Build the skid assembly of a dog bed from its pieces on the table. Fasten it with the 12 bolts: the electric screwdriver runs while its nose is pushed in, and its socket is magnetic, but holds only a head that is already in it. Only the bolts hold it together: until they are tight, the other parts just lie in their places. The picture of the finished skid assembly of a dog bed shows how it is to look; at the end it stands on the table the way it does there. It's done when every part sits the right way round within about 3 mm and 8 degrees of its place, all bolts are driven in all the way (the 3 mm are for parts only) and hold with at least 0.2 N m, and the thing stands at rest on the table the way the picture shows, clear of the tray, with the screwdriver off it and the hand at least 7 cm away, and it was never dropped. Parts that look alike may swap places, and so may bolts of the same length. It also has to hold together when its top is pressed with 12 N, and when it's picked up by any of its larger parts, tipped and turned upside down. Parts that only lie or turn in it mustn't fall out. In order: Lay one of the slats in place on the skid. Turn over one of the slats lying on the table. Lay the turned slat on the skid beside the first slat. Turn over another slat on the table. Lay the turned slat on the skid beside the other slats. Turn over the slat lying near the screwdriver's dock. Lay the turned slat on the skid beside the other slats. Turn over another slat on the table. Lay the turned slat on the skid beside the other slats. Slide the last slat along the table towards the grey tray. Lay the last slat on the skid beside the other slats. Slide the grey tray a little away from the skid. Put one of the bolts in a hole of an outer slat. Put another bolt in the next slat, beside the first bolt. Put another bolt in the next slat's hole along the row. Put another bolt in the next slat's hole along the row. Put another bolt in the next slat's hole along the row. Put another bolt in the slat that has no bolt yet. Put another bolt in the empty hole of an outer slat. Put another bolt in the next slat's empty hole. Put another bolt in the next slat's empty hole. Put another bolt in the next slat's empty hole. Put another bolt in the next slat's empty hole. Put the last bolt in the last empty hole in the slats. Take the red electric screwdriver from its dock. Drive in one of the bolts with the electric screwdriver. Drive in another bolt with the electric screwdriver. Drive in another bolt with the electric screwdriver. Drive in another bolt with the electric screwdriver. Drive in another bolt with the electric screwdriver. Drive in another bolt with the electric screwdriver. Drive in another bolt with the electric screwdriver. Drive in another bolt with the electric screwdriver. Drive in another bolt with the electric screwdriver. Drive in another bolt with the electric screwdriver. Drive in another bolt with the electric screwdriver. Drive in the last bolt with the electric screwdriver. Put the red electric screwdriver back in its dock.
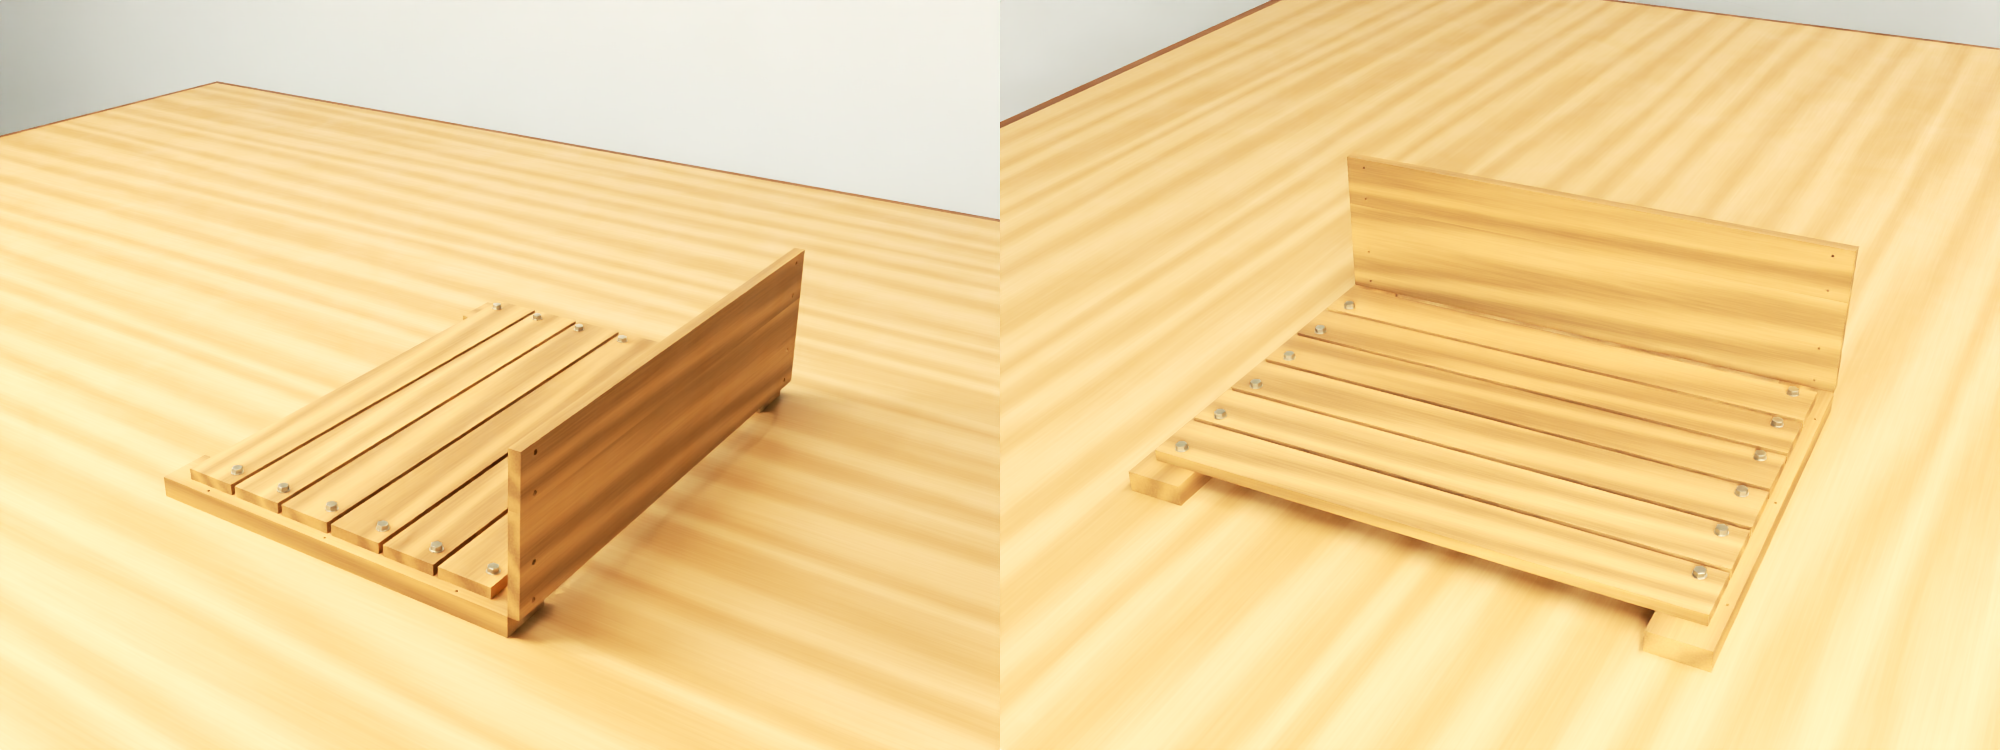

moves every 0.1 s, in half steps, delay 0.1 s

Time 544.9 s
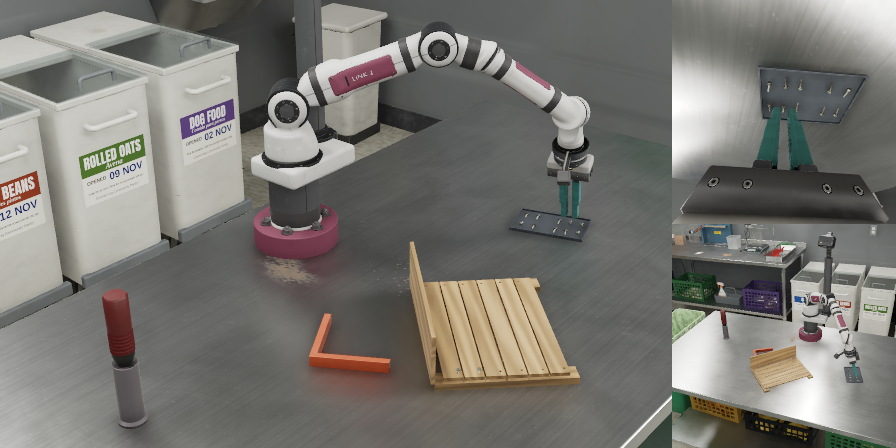C527 R611733708512596526409500542010

R503520506
R502518505
R501512503
R502508501500500500490
